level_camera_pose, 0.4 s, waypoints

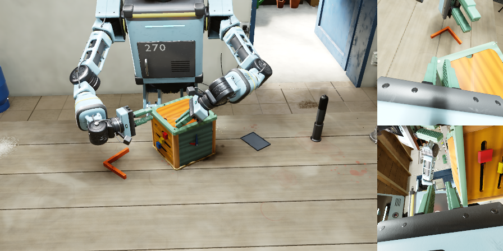R -168 806 1241, 84 -1 54, 1 100 1, 24. L -52 819 1195, -75 66 -2, -4 -1 100, 14. Base. Camera 1049, -1 57 82, 100 2 0
R458702560584499554501600501024 L487705549425566498496499600014 B500500500

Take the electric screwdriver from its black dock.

L489696549425566498496499600014
